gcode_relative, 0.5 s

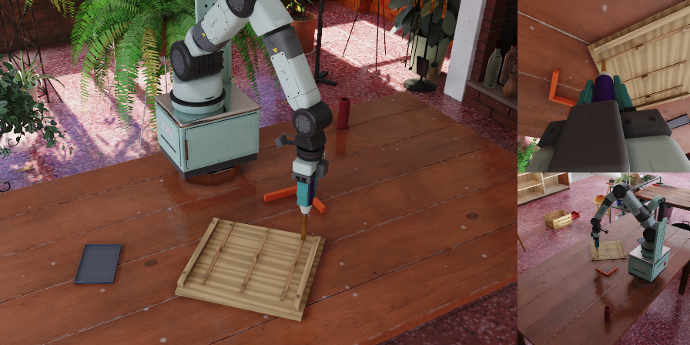R 456 63 153, 1 -1 -100, 56 -83 1, 35. Camera 1553 -698 1068, -73 42 -54, 48 88 2

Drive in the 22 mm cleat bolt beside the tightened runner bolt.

G91 G1 X-0.2 Y-2.3 Z3.9 A0.0 B0.0 C0.0 S25.5
